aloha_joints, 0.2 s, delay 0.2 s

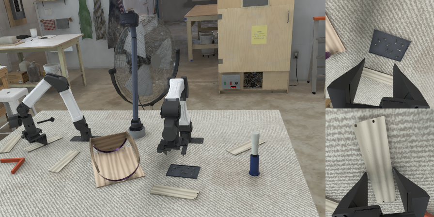R joints -67 13 116 55 93 -33, 129 -547 15, -8 5 -100, 55 83 -1, 69. L joints 0 27 74 82 88 -1, 397 296 113, -4 -4 -100, 1 100 -4, 75. Camera 1657 535 852, -91 -20 -37, -18 98 -8
[-0.009, 0.463, 1.291, 1.424, 1.527, -0.017, 1.00, -1.168, 0.231, 2.020, 0.964, 1.625, -0.580, 0.92]

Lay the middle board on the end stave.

[-0.009, 0.463, 1.291, 1.424, 1.527, -0.017, 1.00, -1.168, 0.231, 2.020, 0.964, 1.625, -0.579, 0.80]
